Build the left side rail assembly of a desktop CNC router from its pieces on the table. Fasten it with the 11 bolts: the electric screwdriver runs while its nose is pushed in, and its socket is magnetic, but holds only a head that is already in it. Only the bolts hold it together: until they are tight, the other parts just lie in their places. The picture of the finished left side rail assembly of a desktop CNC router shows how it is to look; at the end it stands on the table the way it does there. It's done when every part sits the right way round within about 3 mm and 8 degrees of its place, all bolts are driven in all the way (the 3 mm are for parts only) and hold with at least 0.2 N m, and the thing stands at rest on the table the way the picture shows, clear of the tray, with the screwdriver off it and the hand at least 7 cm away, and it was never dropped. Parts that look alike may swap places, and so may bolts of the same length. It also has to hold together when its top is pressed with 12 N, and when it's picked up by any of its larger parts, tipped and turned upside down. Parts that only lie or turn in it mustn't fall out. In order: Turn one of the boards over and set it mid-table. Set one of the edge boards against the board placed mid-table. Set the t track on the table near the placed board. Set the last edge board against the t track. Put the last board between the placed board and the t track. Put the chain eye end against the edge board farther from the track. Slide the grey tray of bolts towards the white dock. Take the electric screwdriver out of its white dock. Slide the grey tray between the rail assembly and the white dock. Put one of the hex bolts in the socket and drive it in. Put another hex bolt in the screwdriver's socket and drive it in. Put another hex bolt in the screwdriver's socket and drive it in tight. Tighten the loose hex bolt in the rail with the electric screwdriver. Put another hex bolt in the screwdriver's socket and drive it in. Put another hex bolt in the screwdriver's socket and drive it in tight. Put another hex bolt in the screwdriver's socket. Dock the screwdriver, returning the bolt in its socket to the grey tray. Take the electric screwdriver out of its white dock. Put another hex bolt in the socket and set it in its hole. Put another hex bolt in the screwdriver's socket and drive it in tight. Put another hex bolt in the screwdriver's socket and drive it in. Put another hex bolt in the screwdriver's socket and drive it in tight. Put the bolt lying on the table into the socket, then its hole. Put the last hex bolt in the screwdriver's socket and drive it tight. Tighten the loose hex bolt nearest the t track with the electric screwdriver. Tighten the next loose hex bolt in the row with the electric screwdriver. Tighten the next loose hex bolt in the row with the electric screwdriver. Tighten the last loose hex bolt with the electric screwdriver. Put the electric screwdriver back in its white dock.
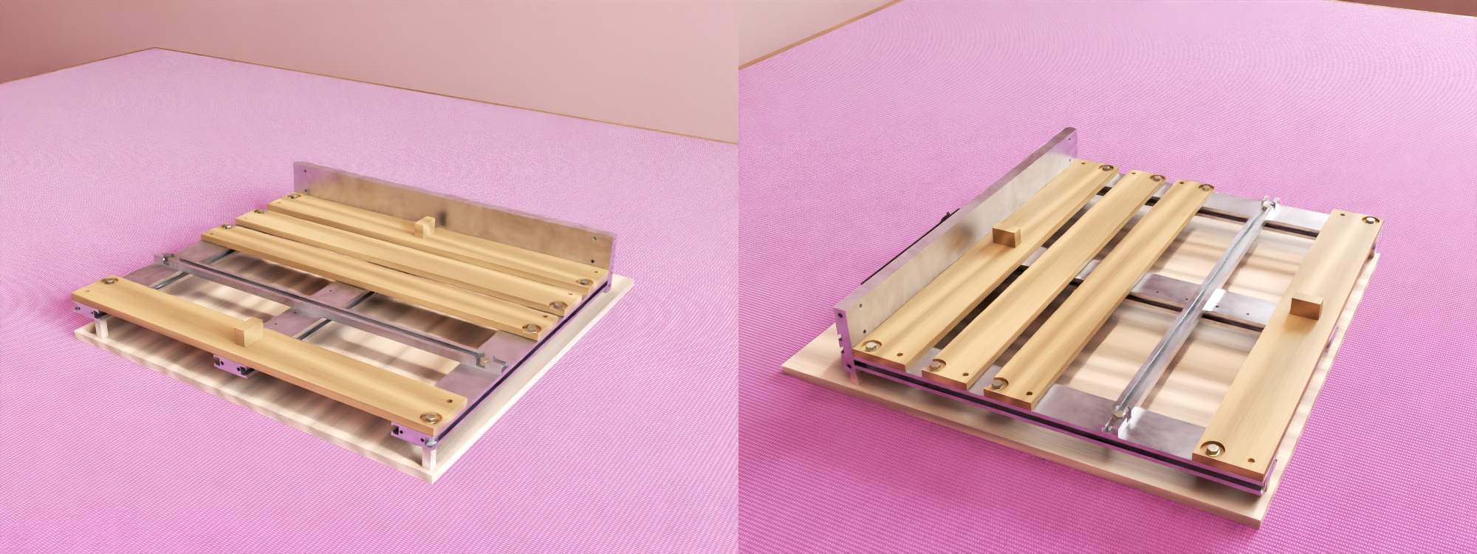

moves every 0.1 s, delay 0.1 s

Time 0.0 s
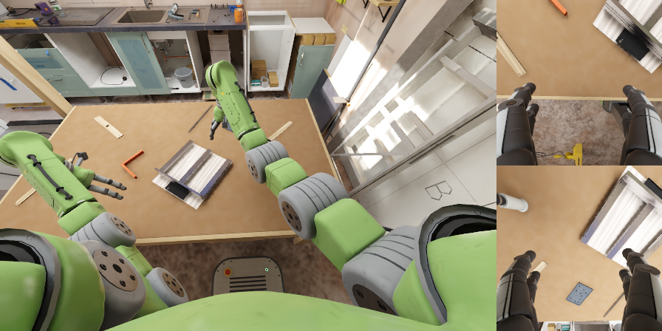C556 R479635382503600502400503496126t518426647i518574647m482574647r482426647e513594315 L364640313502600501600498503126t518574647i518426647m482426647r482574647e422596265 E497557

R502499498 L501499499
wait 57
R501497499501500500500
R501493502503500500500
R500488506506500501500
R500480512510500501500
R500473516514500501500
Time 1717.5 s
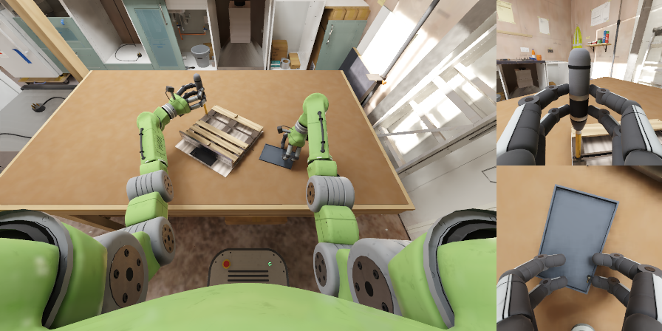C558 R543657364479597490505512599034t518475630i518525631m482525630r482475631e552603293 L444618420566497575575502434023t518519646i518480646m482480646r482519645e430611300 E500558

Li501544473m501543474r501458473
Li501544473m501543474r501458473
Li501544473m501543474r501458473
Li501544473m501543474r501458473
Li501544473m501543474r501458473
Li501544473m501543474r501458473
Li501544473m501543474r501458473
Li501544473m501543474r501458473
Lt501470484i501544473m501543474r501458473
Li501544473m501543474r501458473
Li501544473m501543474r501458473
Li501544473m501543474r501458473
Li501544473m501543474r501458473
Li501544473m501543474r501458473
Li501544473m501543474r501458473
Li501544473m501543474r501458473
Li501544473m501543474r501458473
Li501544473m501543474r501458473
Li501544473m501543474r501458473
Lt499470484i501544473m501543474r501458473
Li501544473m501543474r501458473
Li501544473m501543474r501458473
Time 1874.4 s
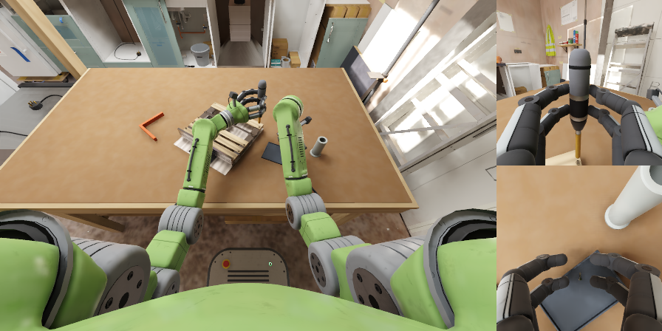C558 R547648369525594522551507414030t518477631i518523631m482523631r482477631e541624288 L509608393578497563563502422023t518519646i518480646m482480646r482519645e454620278 E500558

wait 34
Rt500504500i500496500m500496500r500504500
R500500499t500506500i500495500m500491500r500510500
Ri500495500m500495500r500505500
R500500499i500495500m500495500r500505500
Rt500502500i500495500m500496500r500504500
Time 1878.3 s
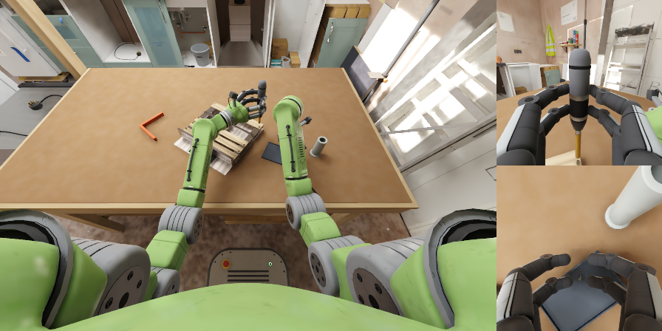C558 R547648369525594522551507414020t518482631i518518631m482517631r482484631e541624288 L509608393578497563563502422023t518519646i518480646m482480646r482519645e454620278 E500558

Rt500503500i500495500
Rt500504500 Lt501470485
R500501499t500500499i500498499m500498499r500502499
R501502499t500502498i500495498m500495498r500505498
R500503499t500502498 Lt500470484
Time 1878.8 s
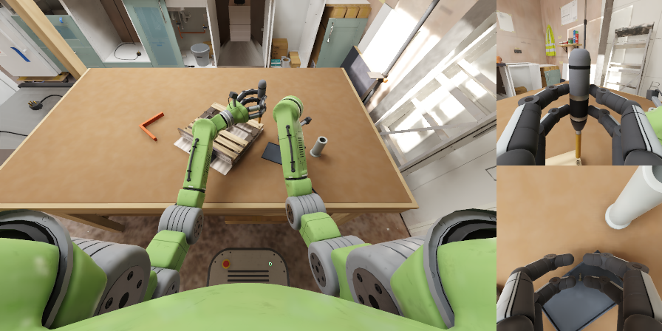C558 R547648369525594522551507414011t518486631i518513631m482513631r482487631e541624288 L509608393578497563563503422023t519519646i518480646m482480646r482520645e454620278 E500558

R500503499
R500502499t500501501i500503501m500503501r500497501
R500502499
R500503499
R500504499
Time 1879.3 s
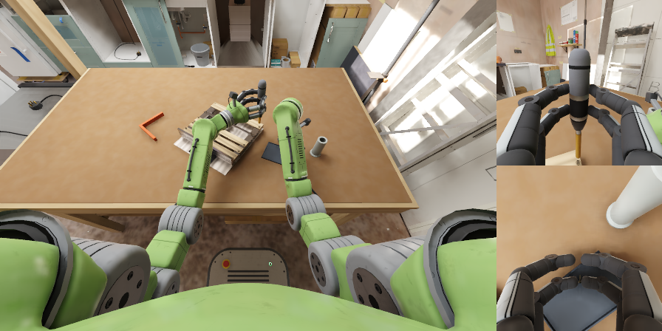C558 R547650369525594522551507414007t518488630i518511630m482511630r482489630e541625287 L509608393578497563563502422023t519519646i518480646m482480646r482519645e454620278 E500558

R500506499
R500507499
R500506499
R500504499
Rm500500501
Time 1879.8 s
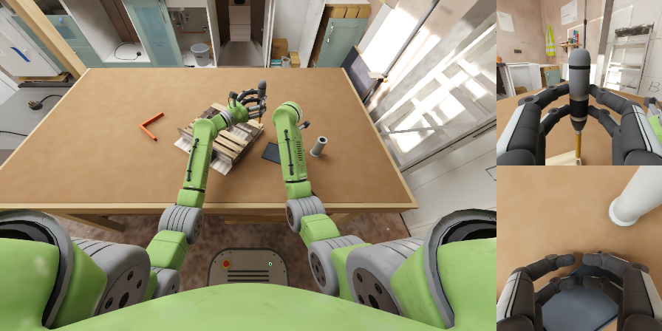C558 R547653369525594522551507414009t518488630i518512630m482512630r482488630e541626287 L509608393578497563563502422023t519519646i518480646m482480646r482519645e454620278 E500558

hold
hold
Rm500501502r500499501
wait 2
Rm500501503
hold
Rr500499501
hold
R500502499t500503500i500498500m500498501r500502500
R500501499t500505500i500495500m500496501r500505500
Rm500495500
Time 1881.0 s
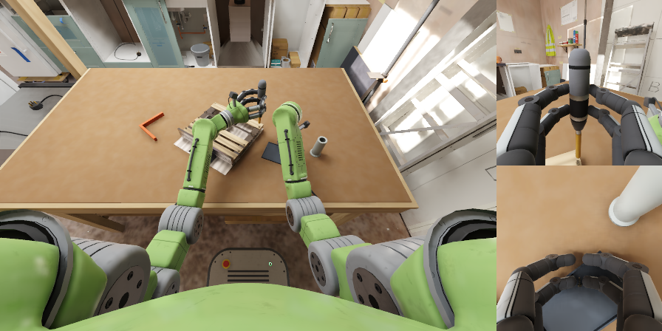C558 R547653369525594522551507414007t518489630i518512630m482511630r482488631e541626287 L509608393578497563563503422023t519519646i518480646m482480646r482519645e454620278 E500558

Rt500504500i500495500m500496500r500505500
Rt500504500i500495500m500496500r500505500
Rt500500499i500499499m500499500r500501499
Rt500502498i500495497m500495498r500505497
Rt500505496i500491494m500491495r500509494
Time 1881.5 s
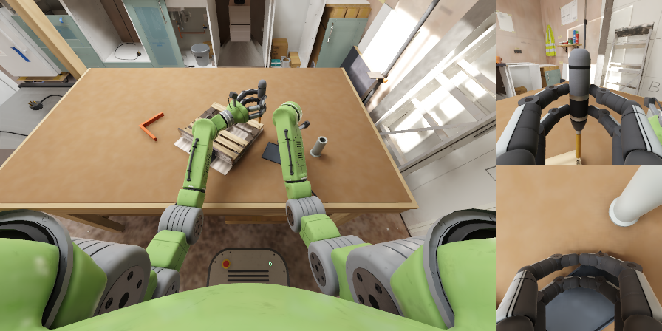C558 R547653369525594522551507414000t518493630i518507631m482507630r482493631e541626287 L509608393578497563563503422023t519519646i518480646m482480646r482519645e454620278 E500558

Rt500507495i500489493m500488493r500512492
hold
Rt500506496
Ri500490494
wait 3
Re500493497
